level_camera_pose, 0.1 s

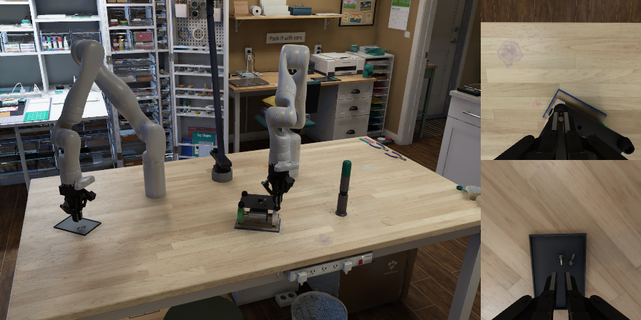R -611 838 1416, 0 100 0, -39 0 -92, 11. L 146 745 1399, 1 100 -1, -94 0 -35, 6. Camera 891, 0 39 92, 100 -1 0
R347709604500600500461500408011 L537686600501600499406500465006

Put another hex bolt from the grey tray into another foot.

R347710604500600500463500407011 L537686600501600499406500465000
